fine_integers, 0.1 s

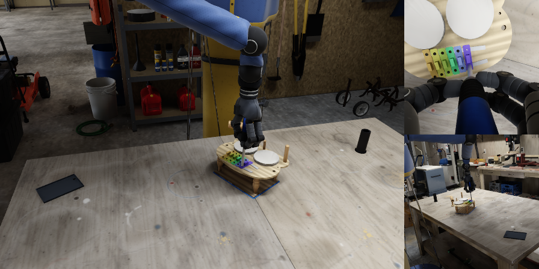R 652 213 190, 6 0 -100, 74 67 4, 11, tips 0 -20 157, 15 14 159, -15 14 159. Base. Camera 1640 344 793, -83 -24 -50, -28 96 0
65239,21251,18969,12503,28233,340,1126,0,-1969,15706,1517,1440,15894,-1517,1375,15874,0,0,0

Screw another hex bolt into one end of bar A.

65248,21341,18622,12500,28218,344,58,0,-477,14832,1517,144,15197,-1517,271,15368,4,-2,-1
